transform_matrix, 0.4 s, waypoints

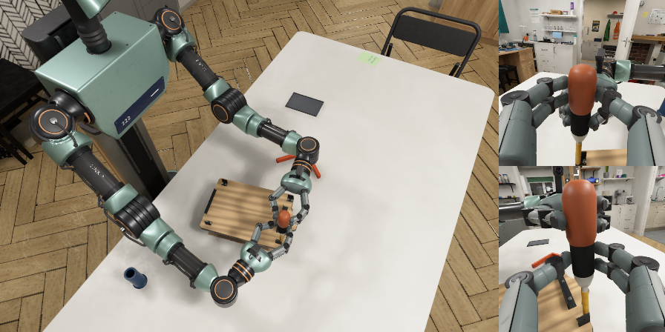R 679 -97 206, 19 98 -2, 98 -19 -1, 22, tips 0 -19 144, 12 20 146, -12 21 146. L 681 -84 253, 16 -99 -2, -99 -16 1, 27, tips 0 23 145, 12 -22 145, -12 -22 145. Base. Camera 831 -444 1088, -32 46 -83, 86 51 -5
right matrix: 0.009 0.982 0.189 0.679 0.015 -0.189 0.982 -0.097 1.000 -0.006 -0.016 0.206; gripper: 0.022; thumb: 0.000 -0.019 0.144; index: 0.012 0.020 0.146; middle: -0.012 0.021 0.146
left matrix: 0.008 -0.987 0.160 0.681 -0.020 -0.161 -0.987 -0.084 1.000 0.005 -0.021 0.253; gripper: 0.027; thumb: 0.000 0.023 0.145; index: 0.012 -0.022 0.145; middle: -0.012 -0.022 0.145
base: 0.000 0.000 0.000

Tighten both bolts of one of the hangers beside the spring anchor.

right matrix: 0.007 0.982 0.188 0.679 0.006 -0.188 0.982 -0.097 1.000 -0.005 -0.007 0.204; gripper: 0.008; thumb: 0.000 0.012 0.128; index: 0.012 -0.006 0.134; middle: -0.012 -0.006 0.135
left matrix: 0.004 -0.988 0.153 0.681 -0.009 -0.154 -0.988 -0.084 1.000 0.003 -0.009 0.251; gripper: 0.012; thumb: 0.000 -0.009 0.129; index: 0.012 0.003 0.135; middle: -0.012 0.002 0.136
base: 0.000 0.001 0.000
